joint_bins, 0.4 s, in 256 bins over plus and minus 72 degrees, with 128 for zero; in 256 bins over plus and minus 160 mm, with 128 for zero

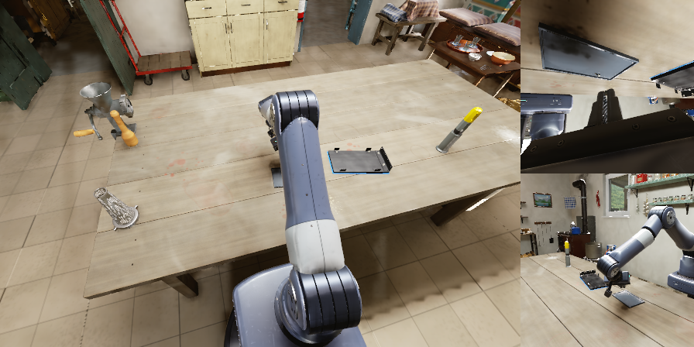R joints 7 67 50 -24 106 138, 515 -142 70, -68 -31 -66, 54 -83 -16, 5. Torso joints 430. Base. Camera 15 134 689, 60 -16 -78, -25 -97 0

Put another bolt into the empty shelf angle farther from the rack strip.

134 117 141 126 110 83 0 128 128 128 128
